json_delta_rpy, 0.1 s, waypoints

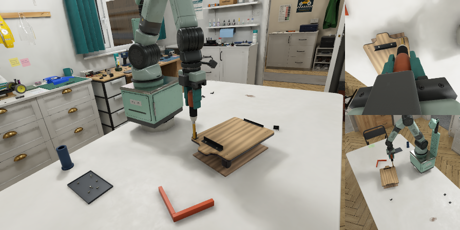R 334 -154 233, 0 0 -100, -95 31 0, 34. Camera 717 -763 517, -57 71 -41, 80 59 -8

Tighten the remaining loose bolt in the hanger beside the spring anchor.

{"arm": {"position": {"x": 0.1, "y": 0.0, "z": 4.0}, "rotation": {"roll": -0.1, "pitch": 0.2, "yaw": 0.0}, "grip": 0.00}}
